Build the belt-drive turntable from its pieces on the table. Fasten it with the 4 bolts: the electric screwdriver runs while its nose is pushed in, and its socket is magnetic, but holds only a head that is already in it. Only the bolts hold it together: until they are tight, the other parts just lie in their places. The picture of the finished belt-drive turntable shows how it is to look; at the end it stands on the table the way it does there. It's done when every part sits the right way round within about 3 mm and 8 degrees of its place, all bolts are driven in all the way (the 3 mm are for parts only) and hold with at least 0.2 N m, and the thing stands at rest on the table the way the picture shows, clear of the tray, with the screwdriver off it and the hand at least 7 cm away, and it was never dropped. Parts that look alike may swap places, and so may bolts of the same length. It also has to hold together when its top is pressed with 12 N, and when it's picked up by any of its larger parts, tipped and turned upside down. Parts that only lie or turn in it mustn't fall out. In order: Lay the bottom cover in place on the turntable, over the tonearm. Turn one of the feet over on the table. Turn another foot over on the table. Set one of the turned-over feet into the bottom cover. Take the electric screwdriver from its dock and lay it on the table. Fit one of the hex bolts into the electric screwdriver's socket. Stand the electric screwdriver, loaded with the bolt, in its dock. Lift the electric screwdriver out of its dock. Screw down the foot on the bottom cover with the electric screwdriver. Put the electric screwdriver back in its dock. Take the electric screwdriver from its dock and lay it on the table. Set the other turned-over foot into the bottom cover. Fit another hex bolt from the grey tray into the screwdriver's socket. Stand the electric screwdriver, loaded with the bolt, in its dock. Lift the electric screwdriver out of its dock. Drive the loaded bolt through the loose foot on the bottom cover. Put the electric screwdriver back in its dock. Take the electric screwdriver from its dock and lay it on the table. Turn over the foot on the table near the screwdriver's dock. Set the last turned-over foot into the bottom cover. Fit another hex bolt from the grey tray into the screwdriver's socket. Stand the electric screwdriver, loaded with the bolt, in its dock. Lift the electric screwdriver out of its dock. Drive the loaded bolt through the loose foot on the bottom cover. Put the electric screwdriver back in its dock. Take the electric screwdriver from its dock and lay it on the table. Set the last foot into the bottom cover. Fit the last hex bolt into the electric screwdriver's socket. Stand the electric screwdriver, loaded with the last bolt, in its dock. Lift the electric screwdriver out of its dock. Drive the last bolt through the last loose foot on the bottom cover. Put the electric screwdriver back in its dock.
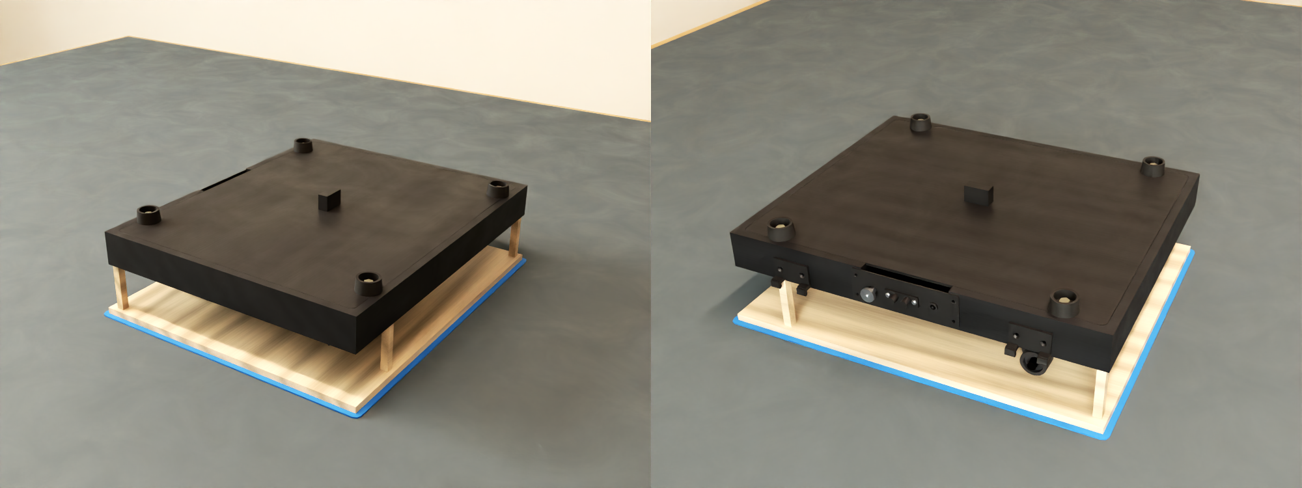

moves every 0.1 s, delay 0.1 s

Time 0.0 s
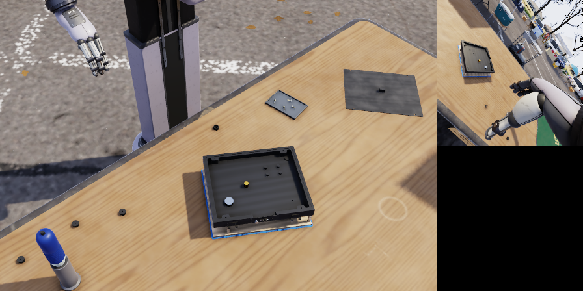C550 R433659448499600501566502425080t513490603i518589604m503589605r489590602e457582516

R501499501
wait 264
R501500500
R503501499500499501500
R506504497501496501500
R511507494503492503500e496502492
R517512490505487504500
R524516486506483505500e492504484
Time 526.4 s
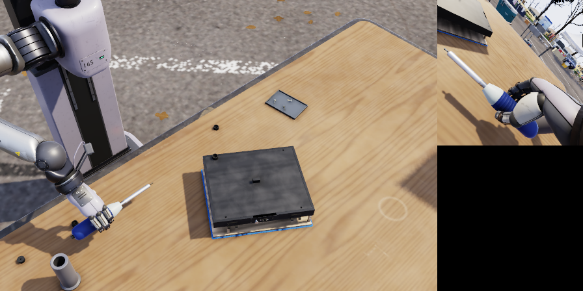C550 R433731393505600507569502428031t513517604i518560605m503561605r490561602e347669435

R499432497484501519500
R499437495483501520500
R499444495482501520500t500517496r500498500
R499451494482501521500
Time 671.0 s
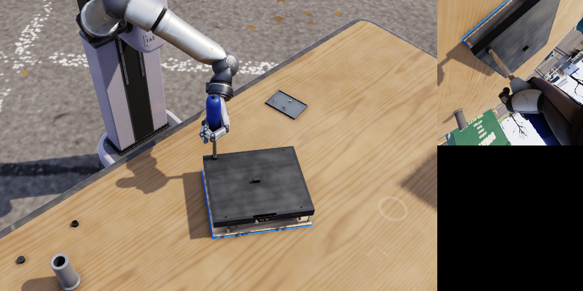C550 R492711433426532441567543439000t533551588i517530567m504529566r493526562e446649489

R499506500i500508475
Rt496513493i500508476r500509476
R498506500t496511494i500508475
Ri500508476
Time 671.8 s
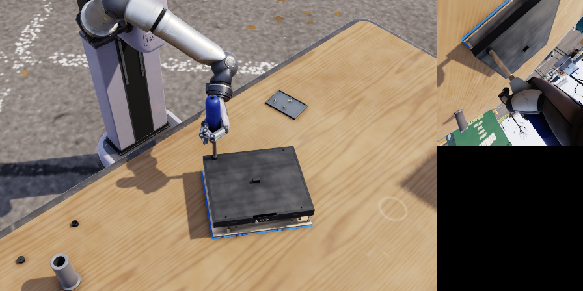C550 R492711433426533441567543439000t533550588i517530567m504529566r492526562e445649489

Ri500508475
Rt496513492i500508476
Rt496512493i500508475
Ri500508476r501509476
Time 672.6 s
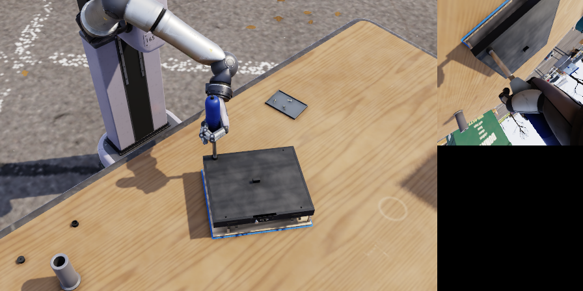C550 R492711433426533441567542439000t532550588i516530567m504529566r492526562e445649489

Ri500508475
Rt496513492i500508476
Rt496511493i500508475
Ri500508476
Rt497513493i500508475
Rt497511494i500508476m502506476
Ri500508475
Rt496511494i500508476
Ri500508475
Rt496512493i500508476
Rt496511494i500508475
Ri500508476
Rt496512493i500508475
Rt496511494i500508476
Ri500508475
Ri500508476
Ri500508475
Rt496512493i501508476
Rt496511494i501508475
Ri500508476
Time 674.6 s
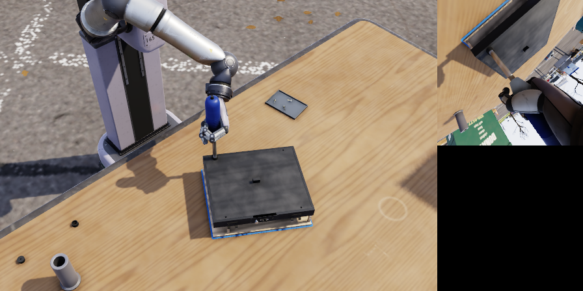C550 R492711433426533441567542439000t533551588i517530567m505529566r492525562e445649489

Rt496512493i500508475
Rt495511494i500508476
Ri500508475
Ri500508476
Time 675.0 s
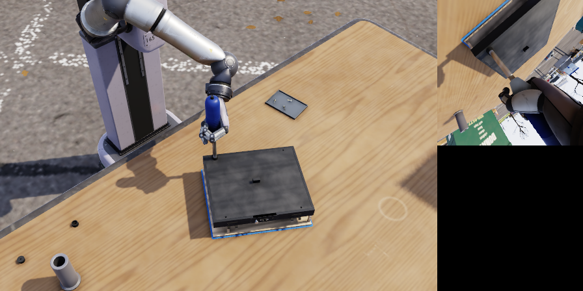C550 R492711433426533441567542439000t533550588i517530567m505529566r492525562e445649489

Ri500508475
Rt496512493i500508476
Rt496511494i500508475
Ri500508476
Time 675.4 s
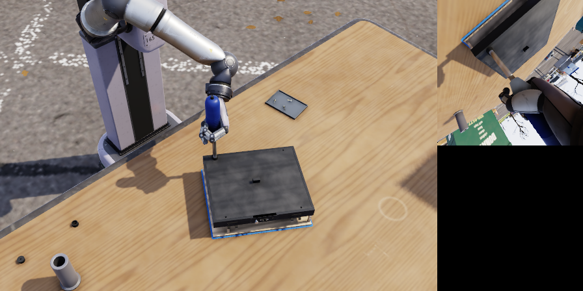C550 R492711433426533441567542439000t532551588i517530567m505529566r492525562e445649489

Ri500508475
Ri500508476
Rt496512493i500508475
Rt496511494i500508476
Ri500508475
Ri500508476
Ri500508475
Rt496512493i500508476
Rt496511494i500508475
Ri500508476
Ri500508475
Ri500508476
Rt496512493i500508475
Rt496511494i500508476
Ri500508475m501506475
Ri500508476
Ri500508475
Rt496512493i500508476
Rt496511494i500508475m501506476
Ri500508476
Ri500508475
Ri500508476
Rt496512493i500508475
Rt496511494i500508476
Ri500508475
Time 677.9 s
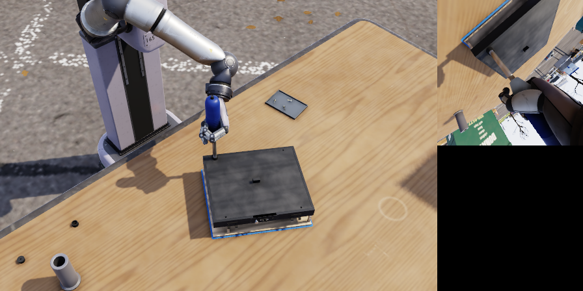C550 R492711433426533441567542439000t533551588i517530567m504529566r492525562e445649489

Ri500508476
Ri500508475m502506476
Rt496512493i500508476
Rt496511494i500508475
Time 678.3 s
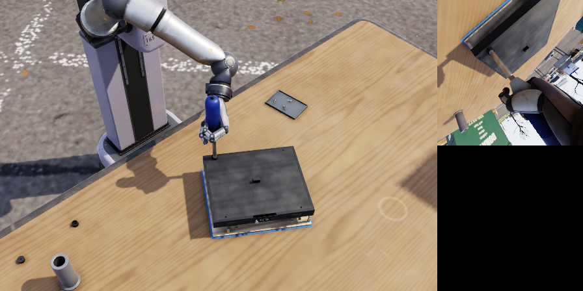C550 R492711433426533441567542439000t533550588i517530567m504529566r492525562e445649489

Ri500508476
Ri500508475
Ri500508476
Rt496512493i500508475
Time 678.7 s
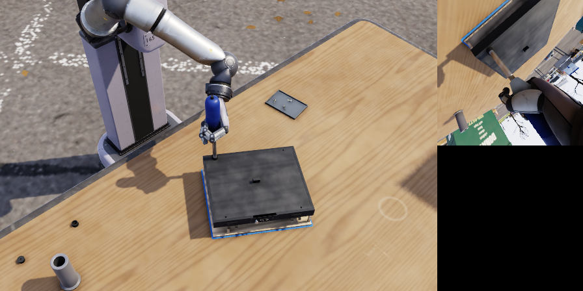C550 R492711433426533441567542439000t533550588i517530567m505529566r492525562e445649489

Rt496511494i500508476
Ri500508475m502506475
Rt496512493i500508476m501506476
Rt496511494i500508475m501506475
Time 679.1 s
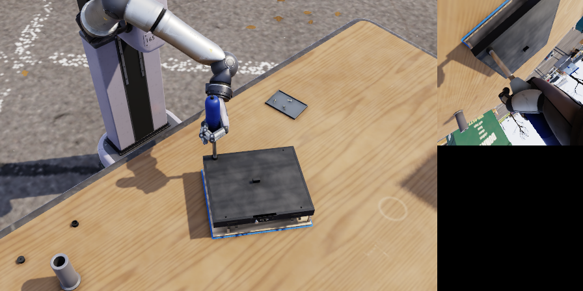C550 R492711433426533441567542439000t533551588i517530567m505529566r492525562e445649489

Ri500508476
Rt496512493i500508475m502506476
R500505500t496511494i500508476
R500503501i500508475
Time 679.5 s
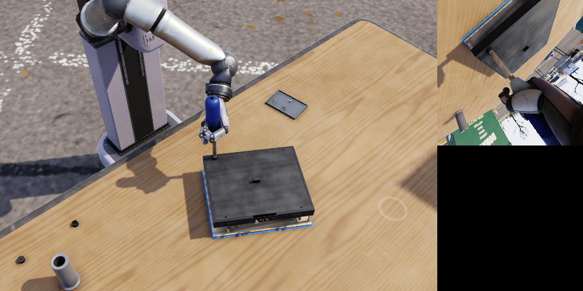C550 R492711433426533441567542439000t533551588i517530566m505529566r492525562e445649489

R501501501t496512493i500508476
R501499501t496511494i500508475
R502496502i500508476
R502494503i500508475
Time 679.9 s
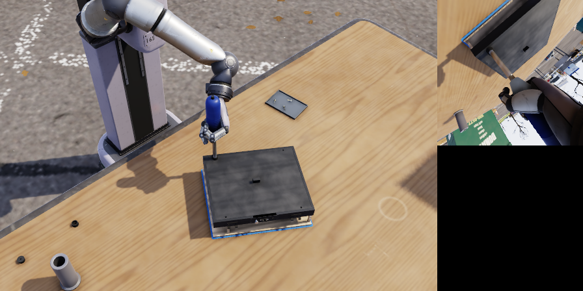C550 R492711432426532441567543439000t533551587i517530566m505529566r493525562e446649489

R502492503i500508476
R502490503i500508475
R502486503i500508476
R502483503i500508475
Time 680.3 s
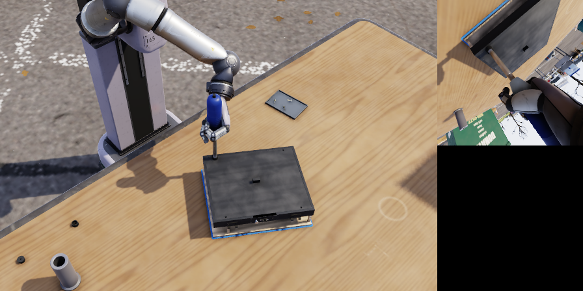C550 R493709433425530441566544439000t533551587i517530567m505529566r493525562e446649490

R502484504t496512493i500508476m501506476
R503486503t495511494i500508475
R503489504i500508476
Rt495512493i500508475
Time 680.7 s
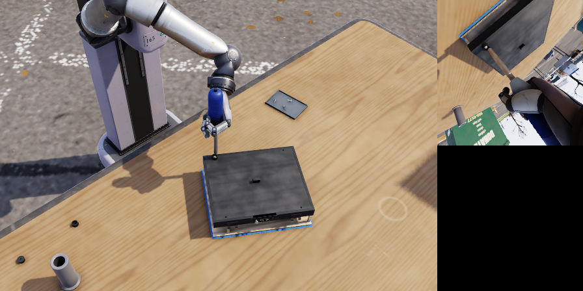C550 R494705433425530441566544439000t533551587i517530567m505529566r493525562e445647491

Rt496511494i500508476
Ri500508475
Rt496512493i500508476
R500498501t495511494i500508475
Ri500508476
Ri500508475
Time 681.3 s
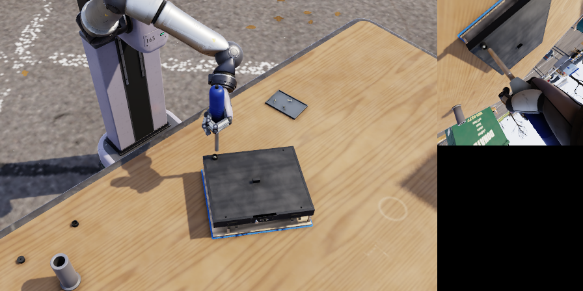C550 R494704434425530441566544439000t533551587i517530567m505529566r493525562e446647492

Ri500508476
Rt496511494i500508475
Ri500508476
Ri500508475
Ri500508476
Ri500508475
Ri500508476
Ri500508475
Ri500508476
Ri500508475
Ri500508476
Ri499508475
Ri500508476r500509476
Ri500508475
Ri500508476
Ri500508475
Ri500508476
Ri500508475
Ri500508476
Ri500508475
Ri500508476
Ri500508475
Ri500508476
Ri500508475
Ri500508476
Ri500508475
Ri500508476r501509476
Ri500508475
Ri500508476
Ri500508475
Ri500508476
Ri500508475
Ri500508476
Ri500508475
Ri500508476
Ri500508475
Ri500508476
Ri500508475
Ri500508476
Ri500508475
Ri500508476
Ri500508475
Ri500508476r500509476
Ri500508475
Ri500508476
Ri500508475
Ri500508476
Ri500508475
Ri500508476
Ri500508475
Rt495512493i500508476
Rt495511494i500508475
Ri500508476
Ri500508475
Ri500508476r501509476
Rt496511494i500508475
R500496502i500508476
R500490502i500508475
R501483502t496512493i500508476e496497500
R501478502t496511494i500508475
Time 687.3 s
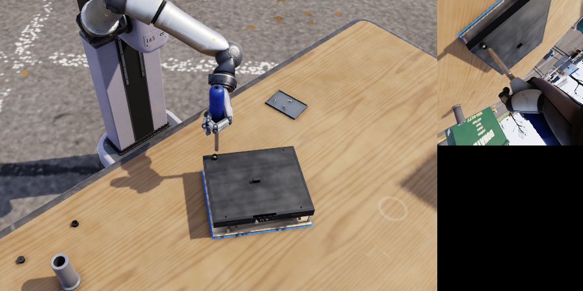C550 R494703434425530441566544439000t533551587i516530566m504529566r493525562e445647492

R500479501i500508476
R500484501i500508475
Ri500508476
R500495502t495512493i500508475
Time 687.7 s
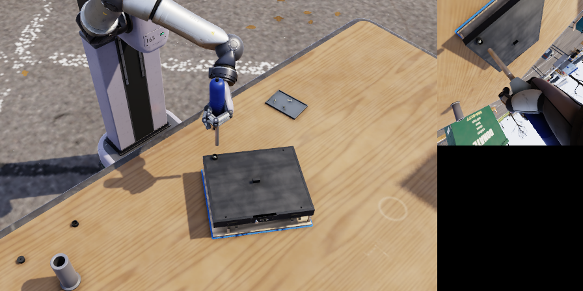C550 R494697434425530441566544439000t533551587i516530566m504529566r493525562e444645492

Rt495511494i500508476
Ri500508475
Ri500508476
Rt496512493i500508475
Rt496511494i500508476
Ri500508475
Ri500508476
Rt496512493i500508475 B500495500
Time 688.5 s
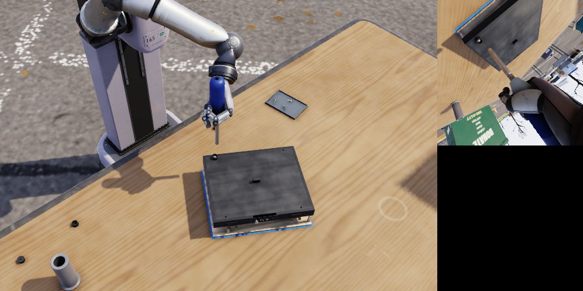C550 R494697434425530441566544439000t533551587i516530566m504529566r493525562e444645492

Rt496511494i500508476 B500485500
Ri500508475r500509476 B500470500
Ri500508476 B500456500
Rt495512493i500508475 B500445500
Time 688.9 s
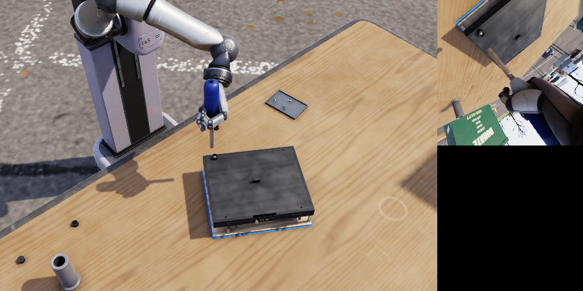C550 R487697427425530441566544439000t533551587i516530566m504529566r492525562e436645485

Rt495511494i500508476 B500439500
Ri500508475 B500435500
Ri500508476 B500435501
Rt496512493i500508475 B500439501
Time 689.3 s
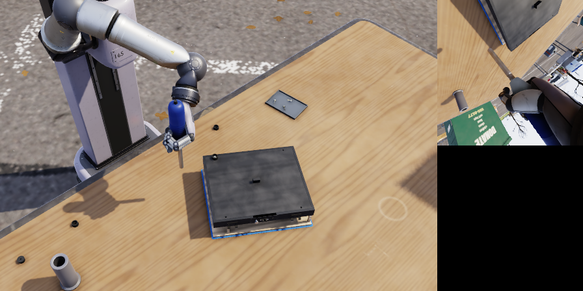C550 R467697410425530441566544439000t533551587i516530566m504529566r492525562e416645468

Rt496511494i500508476 B500447500
Ri500508475 B500457500
Ri500508476 B500470500
Rt496512493i500508475r501509476 B500485500
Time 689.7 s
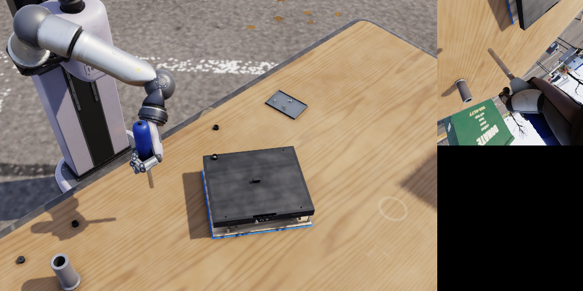C550 R453697397425531441566544439000t533551587i516530566m504529566r492525562e403645456

Rt495511494i500508476
Ri500508475
Ri500508476
Ri500508475
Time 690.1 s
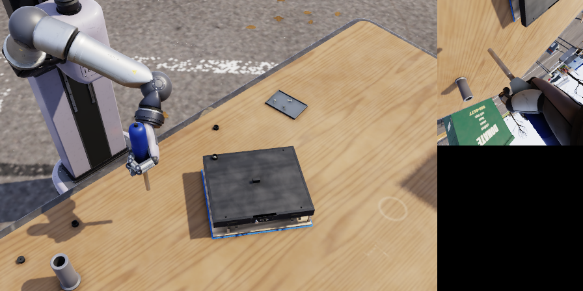C550 R453697397425530441566544439000t533551587i516530566m504529566r493525562e402645456

Rt496512493i500508476
Rt496511494i500508475
Ri501508476
Ri500508475
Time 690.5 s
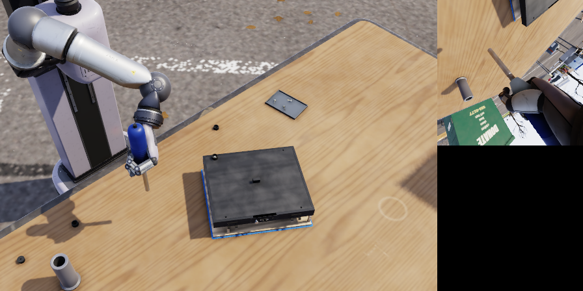C550 R452697397425530441566544439000t533551587i517530566m504529566r493525562e402645455

Rt496512493i500508476
Rt495511494i500508475
Ri500508476
Ri500508475
Ri500508476
Rt496512493i500508475
Rt496511494i500508476
Ri500508475
Ri500508476
R499498500i500508475m502507476r500509476
R495499496t496512493i500508476
R488499489t496511494i500508475
R479498480i500508476
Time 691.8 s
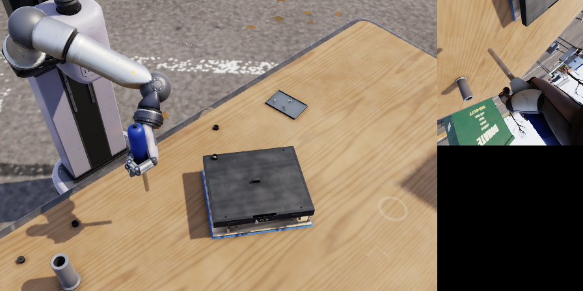C550 R452697396425530441566544439000t533551587i517530566m505529566r492525562e401645455

R469497471501500500500i500508475
R460498462t495511494e469500484
R454498455502500500500i500508476
R450499450t495512493
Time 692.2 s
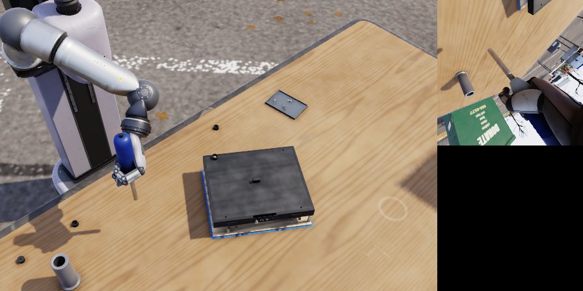C550 R443697387425530441566544439000t533551587i517530566m505529566r492525562e393645451

R449498447t495511494i500508475e463507480
R448497449501499500500i500508476
R449497452
R452497456501499500500
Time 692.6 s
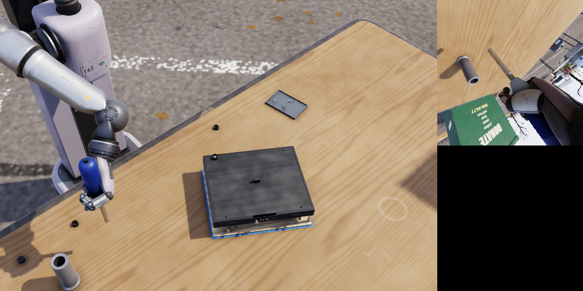C550 R428697371425531441566546440000t533551587i517530566m505529566r492525562e383647445

R457498461t496512493e473511487
R464498466t496511494i500508475m501507476
R469498471i500508476r501509476
R476498477
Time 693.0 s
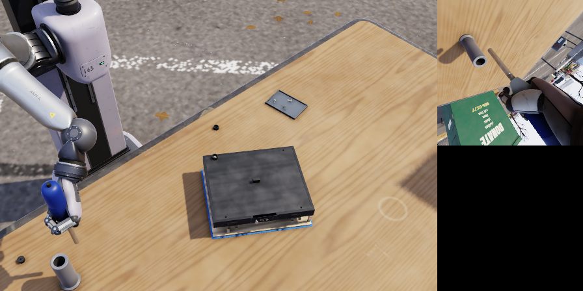C550 R415697358425531441566546441000t533551587i517530566m505529566r492525562e376650442

R482498483501500500500
R489499490
Ri500508475
Ri500508476
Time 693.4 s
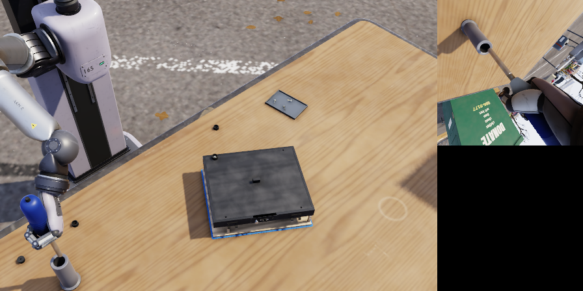C550 R409697352425532442566547441000t533551587i517530566m505529566r493525562e374652440

R499497501
hold
hold
Ri500508475
Ri500508476
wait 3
Ri500508475
Ri500509476r500509476
